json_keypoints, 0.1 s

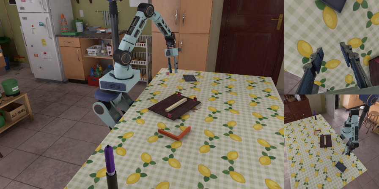R 324 352 99, 18 -21 -96, 85 -46 26, 48. Base. Camera 674 -1381 726, -31 85 -43, 94 33 -3
{"arm": {"points": [302.5, 378.1, 214.1, 295.3, 367.9, 89.9, 353.4, 336.7, 107.9]}, "base": [0.0, 0.0, 0.000]}

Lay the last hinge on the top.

{"arm": {"points": [279.5, 417.5, 207.3, 274.4, 389.9, 85.7, 338.5, 376.3, 105.3]}, "base": [-0.1, -0.2, 0.000]}
